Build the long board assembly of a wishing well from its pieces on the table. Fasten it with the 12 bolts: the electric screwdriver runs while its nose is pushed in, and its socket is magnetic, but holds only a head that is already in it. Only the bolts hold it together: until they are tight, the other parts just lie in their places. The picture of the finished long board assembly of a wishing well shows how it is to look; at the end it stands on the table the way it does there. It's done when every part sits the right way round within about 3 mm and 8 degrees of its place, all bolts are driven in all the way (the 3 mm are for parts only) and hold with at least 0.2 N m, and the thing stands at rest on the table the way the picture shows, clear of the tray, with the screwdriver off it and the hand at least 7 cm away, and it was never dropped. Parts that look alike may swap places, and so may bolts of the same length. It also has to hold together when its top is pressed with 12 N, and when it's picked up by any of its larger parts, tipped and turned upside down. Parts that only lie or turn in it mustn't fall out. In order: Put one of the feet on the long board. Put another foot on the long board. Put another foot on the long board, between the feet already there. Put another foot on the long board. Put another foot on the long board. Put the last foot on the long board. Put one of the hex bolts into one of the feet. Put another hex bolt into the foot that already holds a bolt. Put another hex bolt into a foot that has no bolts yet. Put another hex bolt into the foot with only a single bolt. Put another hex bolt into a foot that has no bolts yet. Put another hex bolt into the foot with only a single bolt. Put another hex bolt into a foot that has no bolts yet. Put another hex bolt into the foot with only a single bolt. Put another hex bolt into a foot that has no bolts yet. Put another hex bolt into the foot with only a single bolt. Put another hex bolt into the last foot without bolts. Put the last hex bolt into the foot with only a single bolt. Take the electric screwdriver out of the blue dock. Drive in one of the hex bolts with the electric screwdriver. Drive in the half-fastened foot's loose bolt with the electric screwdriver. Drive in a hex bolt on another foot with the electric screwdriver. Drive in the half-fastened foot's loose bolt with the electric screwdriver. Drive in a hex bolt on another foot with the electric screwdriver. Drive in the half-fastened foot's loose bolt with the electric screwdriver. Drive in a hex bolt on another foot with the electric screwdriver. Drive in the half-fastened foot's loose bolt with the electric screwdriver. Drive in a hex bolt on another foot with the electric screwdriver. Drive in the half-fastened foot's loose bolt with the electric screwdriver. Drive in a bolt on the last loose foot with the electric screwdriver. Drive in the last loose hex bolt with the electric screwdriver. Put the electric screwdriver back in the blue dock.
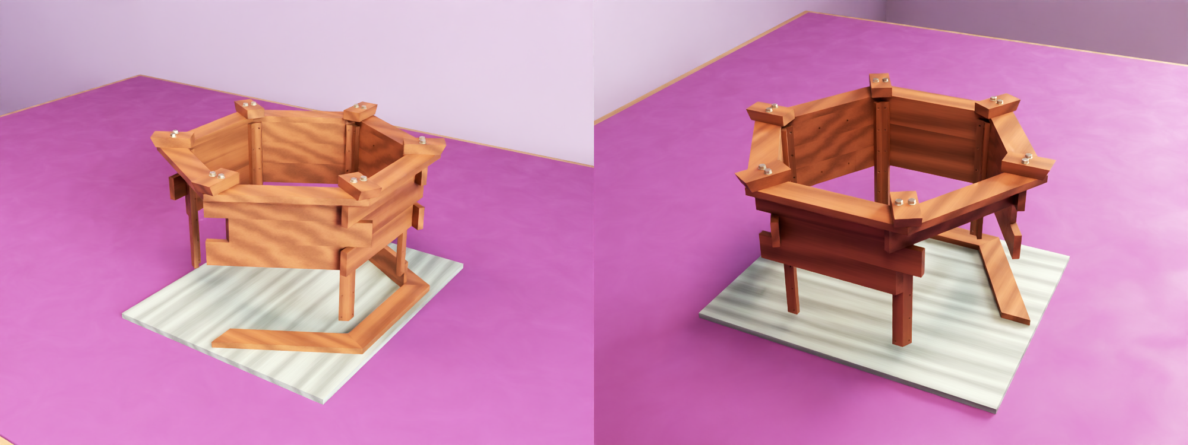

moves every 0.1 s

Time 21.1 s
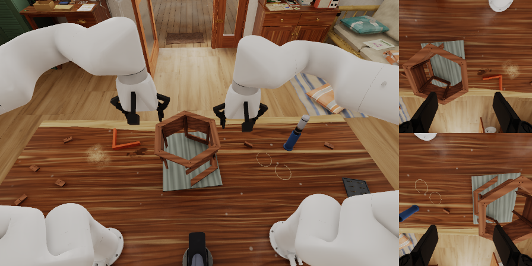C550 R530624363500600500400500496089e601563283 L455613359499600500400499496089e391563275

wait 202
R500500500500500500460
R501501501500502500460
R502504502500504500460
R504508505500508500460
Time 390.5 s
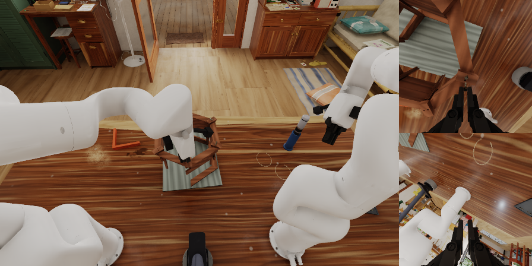C550 R615637357466573441586549512008e588562307 L484645343501600499542499409006e406560274

R534516493513486502500
R534516492513486502500
R534518492514486502500
R534518492514485502500
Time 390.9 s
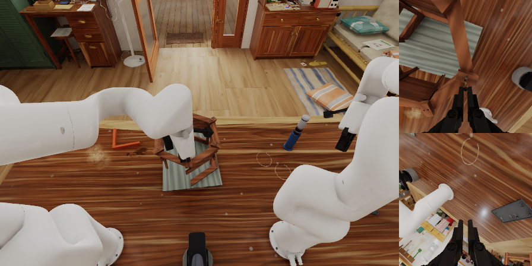C550 R629644354474582449579548537008e588561303 L484645343500600499542499409006e406560274

R532519493514486502500
R532521493514485502500
R531522493514486501500
R529524494514485502500
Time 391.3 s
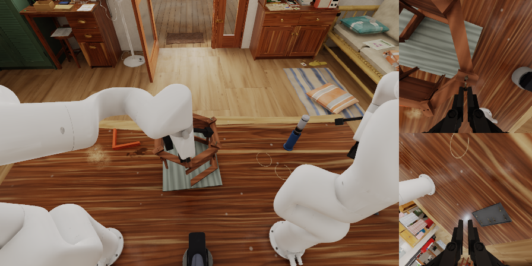C550 R642652351480590461567542561008e588560300 L484645343501600499542499409006e406560274

R528526494514486502500
R528527495515486502500
R526529496515486502500
R523529496514486502500
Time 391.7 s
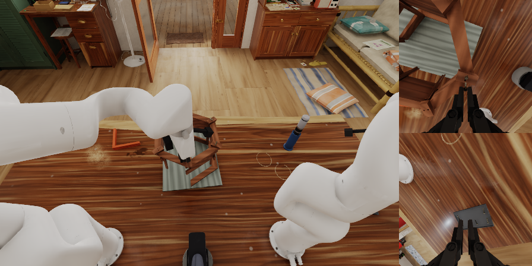C550 R653662349483595475551530580008e590561300 L484645343501600500542499409006e406560274

R523530495514486502500
R521530496514486502500
R520531497514486502500
R518533497514487502500
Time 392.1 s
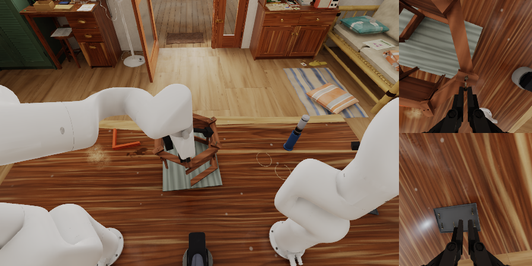C550 R662675347482598490532515593008e595562304 L484645343501600500542499409006e406560274

R516530498513488502500e519507507
R513526498511490502500
R508518500508493501500
R505509501
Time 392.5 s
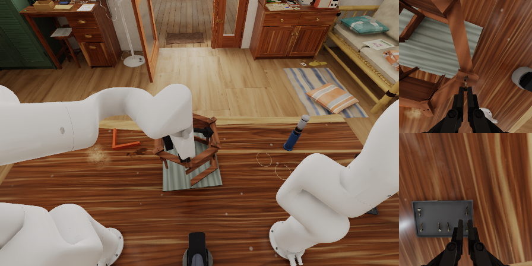C550 R668685346480598502518502598008e602565307 L484645343501600500542499409006e406560274

R501504501502499500500
hold
hold
hold
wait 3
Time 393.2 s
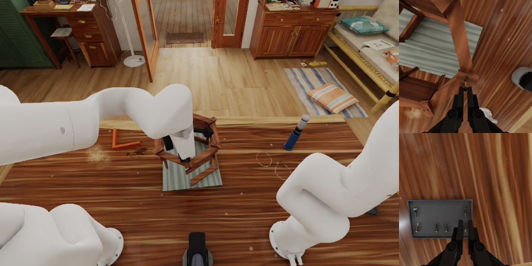C550 R668686346480598503517500599008e603565307 L484645343500600499542499409006e406560274

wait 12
R498501500 L501501501
R496503500 L501502501
R491507501 L500502501
R487510501 L500502500
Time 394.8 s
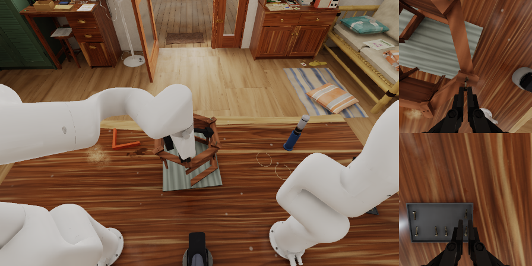C550 R666688346480598503517500599008e602565307 L484646343500600499541499409006e407560274

R484514501 L500503500
R485516500 L500504500
R489516501 L500503500
R495513501 L501503500
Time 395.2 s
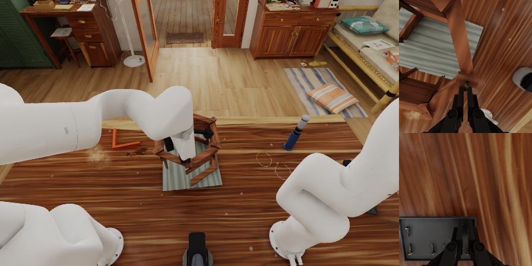C550 R661694346480598503517500599008e602565308 L484647343500600499542499409006e407560274

R499508501 L501502500
R500504501
R500502501
R500501501500500500495
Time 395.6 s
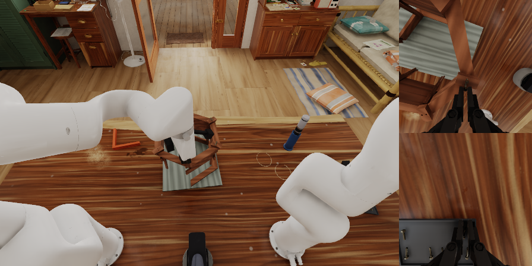C550 R661695347480598503517500599008e603566309 L484647343500600499542499409006e407560274

hold
hold
hold
R500501500
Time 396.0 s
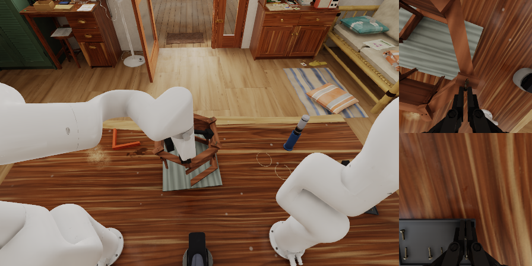C550 R661695347480598503517500599002e603566309 L484647343500600499542499409006e407560274

hold
hold
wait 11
R500497500 L499501500
R500491500 L499502500
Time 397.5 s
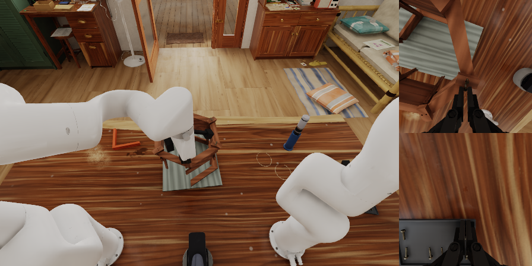C550 R661695347480598503517500599002e603566309 L484648343500600499541499409006e407560274

R500480500497503499500 L499504500
R500470500494506499500 L500505500
R498462500490510498500 L500505500
R497460500488513498500 L500503501
